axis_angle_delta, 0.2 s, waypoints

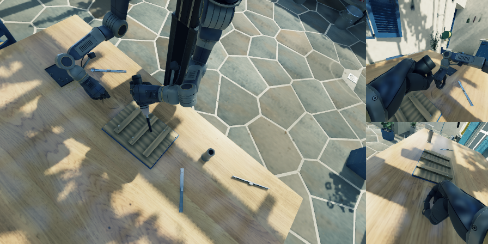R 408 -87 27, -31 4 -95, 10 100 1, 0, tips 18 40 106, 19 52 108, 7 45 63, -10 43 56, -22 41 51. L 376 105 254, -12 -72 -68, -87 40 -27, 0, tips 36 -63 103, 20 -36 70, 5 -34 70, -9 -30 66, -22 -29 64. Base. Camera 665 458 907, -42 -15 -89, -63 76 17

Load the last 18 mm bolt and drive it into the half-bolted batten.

right position: -0.4 1.5 -3.2; rotation: 0.65 -0.24 -0.72 0.4; thumb: 0.1 0.7 -0.4; index: 0.2 -0.8 -0.5; middle: 0.0 0.0 0.1; ring: 0.0 0.0 0.0; little: 0.1 0.0 0.1
left position: -5.5 -5.9 -6.0; rotation: 0.89 -0.30 -0.35 30.0; thumb: -0.1 -0.2 -0.1; index: 0.2 -0.8 -1.4; middle: 0.0 -1.0 -1.1; ring: -0.2 -1.1 -1.1; little: 0.0 -1.2 -1.8
base: 0.0 0.0 0.0
